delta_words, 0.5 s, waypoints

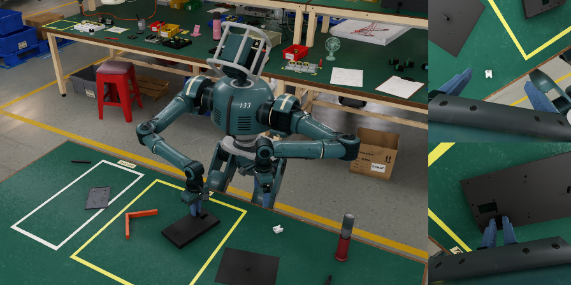R -84 1164 1321, 0 100 0, -73 0 -69, 13. L 171 1030 1267, 0 100 0, -19 0 98, 110. Base. Camera 1202, 0 53 85, 100 1 0

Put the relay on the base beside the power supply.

R right 0 open 11 L left 1 tipaway 0 B500500500
